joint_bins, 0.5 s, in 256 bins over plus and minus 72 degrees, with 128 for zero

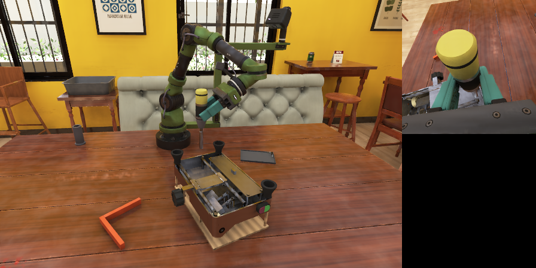R joints -46 20 -8 94 -84 120 -95, 354 94 275, 12 -81 -58, -99 -15 0, 37. Camera 1075 -6 535, -90 12 -42, 13 99 1

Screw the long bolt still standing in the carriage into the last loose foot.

128 133 124 121 127 139 125 75
